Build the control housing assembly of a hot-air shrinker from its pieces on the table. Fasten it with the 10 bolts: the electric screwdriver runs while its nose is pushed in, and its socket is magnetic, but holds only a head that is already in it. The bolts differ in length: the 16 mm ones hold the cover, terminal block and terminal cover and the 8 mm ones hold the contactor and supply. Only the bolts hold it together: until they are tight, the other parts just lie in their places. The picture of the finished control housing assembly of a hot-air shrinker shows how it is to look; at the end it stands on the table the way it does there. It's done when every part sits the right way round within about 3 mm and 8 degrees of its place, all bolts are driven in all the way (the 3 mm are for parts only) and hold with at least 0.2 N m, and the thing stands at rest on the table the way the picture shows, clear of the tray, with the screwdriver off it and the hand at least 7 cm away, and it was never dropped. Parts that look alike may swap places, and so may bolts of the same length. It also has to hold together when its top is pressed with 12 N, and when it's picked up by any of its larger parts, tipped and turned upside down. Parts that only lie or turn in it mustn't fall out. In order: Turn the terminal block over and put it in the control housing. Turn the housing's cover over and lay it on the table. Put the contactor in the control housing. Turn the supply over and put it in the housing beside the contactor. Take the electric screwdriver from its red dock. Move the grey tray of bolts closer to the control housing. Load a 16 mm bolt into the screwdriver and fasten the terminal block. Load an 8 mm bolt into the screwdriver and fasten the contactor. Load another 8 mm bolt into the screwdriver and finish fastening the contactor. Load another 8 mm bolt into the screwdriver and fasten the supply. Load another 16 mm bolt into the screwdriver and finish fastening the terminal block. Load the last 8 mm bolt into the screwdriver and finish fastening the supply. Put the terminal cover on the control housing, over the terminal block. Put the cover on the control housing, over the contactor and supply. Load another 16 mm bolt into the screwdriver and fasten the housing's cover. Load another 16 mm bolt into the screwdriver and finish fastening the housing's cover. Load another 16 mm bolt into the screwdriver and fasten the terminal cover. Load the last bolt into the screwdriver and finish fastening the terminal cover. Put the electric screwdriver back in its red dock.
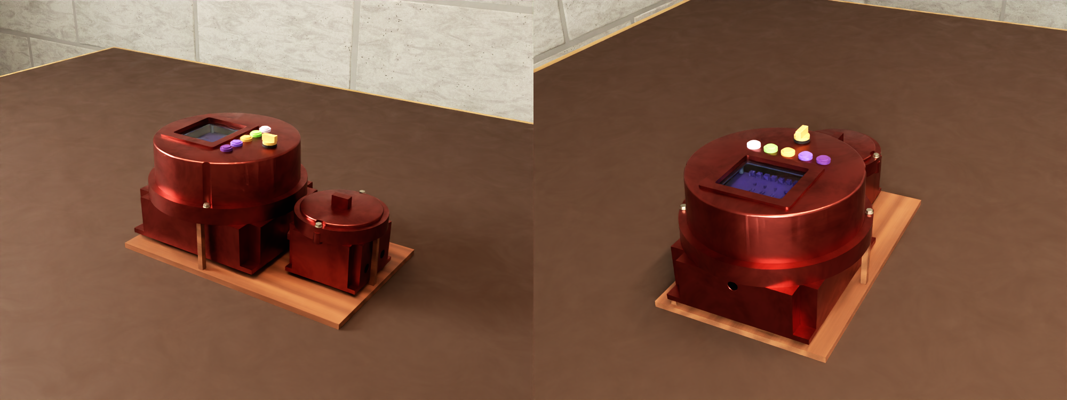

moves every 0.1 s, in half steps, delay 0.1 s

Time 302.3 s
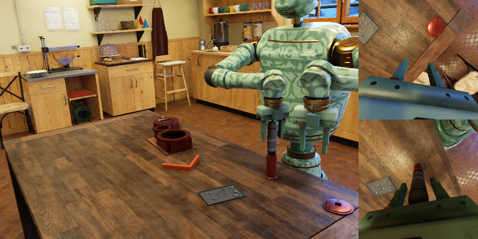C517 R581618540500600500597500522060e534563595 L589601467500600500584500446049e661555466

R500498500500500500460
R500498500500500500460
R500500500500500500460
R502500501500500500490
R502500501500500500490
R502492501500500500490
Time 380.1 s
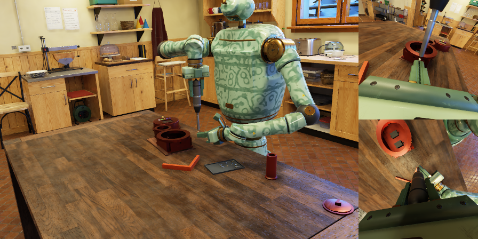C517 R514586603500600500597500523036e481539667 L514632602428522566568499574002e624603565

hold
hold
hold
R500496500
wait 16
R502500501
R500504500
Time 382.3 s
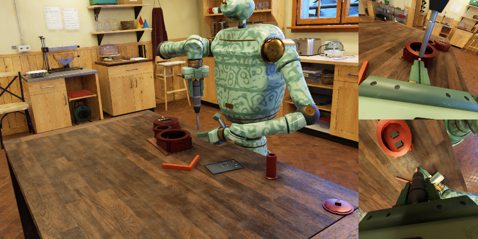C517 R514586603500600500597500523036e481539667 L514632602428522566568499574002e624603565

R500504500
R502504501
R502502501
R502500501
R500500500
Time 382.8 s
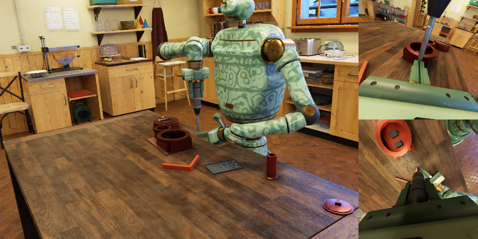C517 R514588603500600500597500523036e481540667 L514632602428522566568499574002e624603565

R499500502
R499502502
R500502500500498500500
R500502500500476503500
R500500500499446502500e504528498
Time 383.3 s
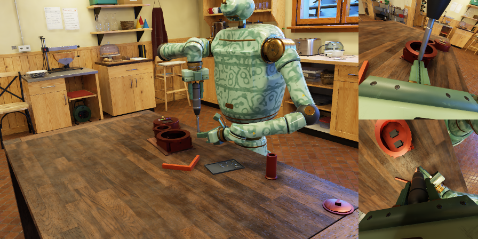C517 R514589603500600500596500529036e481541667 L514632602428523566567499574002e623603565

R500500500499426502500
R499500502499420502500
R500500500500422500500
R498500499500422500500e506534495
R500500500499422502500
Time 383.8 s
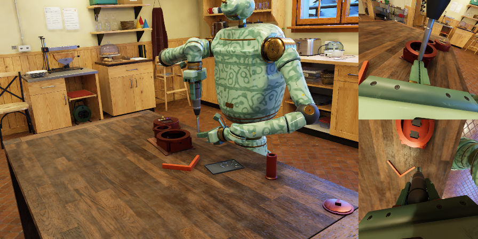C517 R513589603501600500553499585036e483550666 L514632602428523566567499574001e623602565

R500500500499422502500
R500498500499468502500
R500500500499534502500e499494502
R502498501499570502500
R502498501499578502500
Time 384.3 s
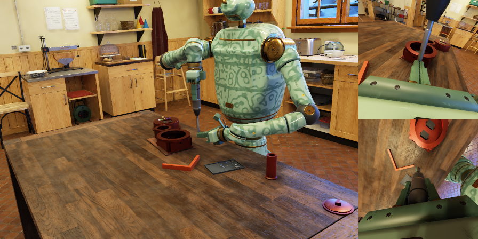C517 R513589603501600500547500588036e483551666 L514632602428522566567499574001e623602565

R502496501499580502500
R502496501499580502500e495472504
R502496501499578502500
R502496501500578500500
R499494502500556500500
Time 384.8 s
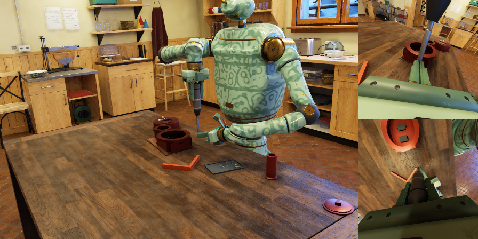C517 R514589603500600500595500532036e482542667 L514632602428522566568499574001e623602565

R499494502499522502500
R500494500499504502500
hold
hold
hold
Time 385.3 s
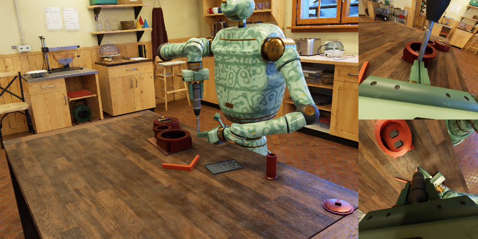C517 R514589603500600500597500523036e481541667 L514631602428522566567499574002e623602565

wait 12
L502502501500500500514
L502502501500500500507
hold
hold
hold
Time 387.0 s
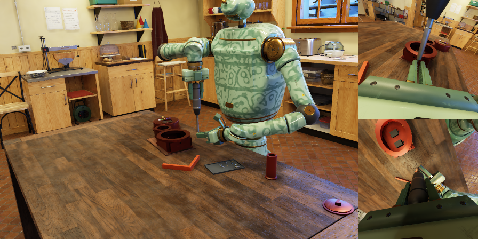C517 R513588603500600500597500523036e481541667 L514632602428522566567499574008e624603566

R500488503 L509500494
R499478504 L520502487498502499500
R486476512 L525504487489518494500
R468482526 L526506489476538489500
R447498540 L524510491468552483500
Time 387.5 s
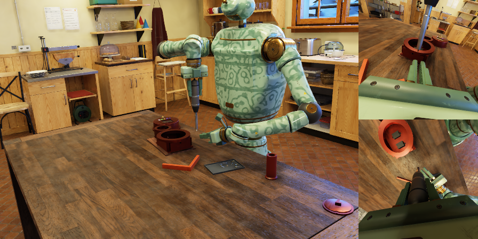C517 R510585605500600500597500523036e479538671 L519633600438530573577502564008e622598560

R433512552501500498500e465522559 L524512491463560479500
R427520555 L526510489459562481500
R425522556 L525510487458564486500
R426522554 L525510484457564490500
R426524554 L525510481455564496500
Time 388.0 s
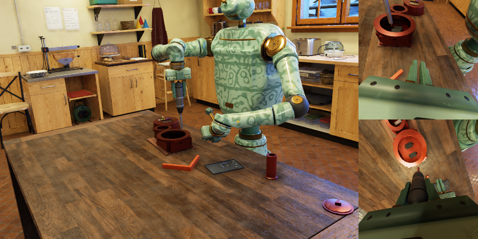C517 R490590619501600500597499523036e470545689 L525636597489564576599504511008e603588550

R439532547 L521508479456564502500e436478491
R456542537 L520508477455564506500
R477546520501500498500 L517506478457564510500
R492544507 L515504477459564514500
R502534501e506532499 L514506475461566521500
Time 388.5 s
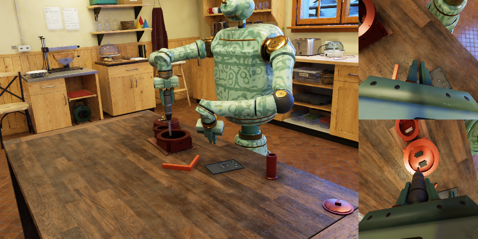C517 R480602627502600500597498523036e468554698 L530638591518589542588505452008e590583548

R503520502 L511506476465566526500
R502512501 L510506477470566530500
R502510501 L509506479473566529500e523514503
R503506500 L507506480479570527500
L509506482485574523500
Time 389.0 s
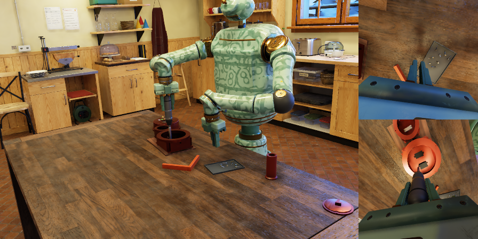C517 R480607627501600500597498523036e469558699 L532640585507599507541504409008e593584548

L512508481491582516500
L513510483496590509500
L515510484499596504500
L516512482499596502500
L515512481500598500500
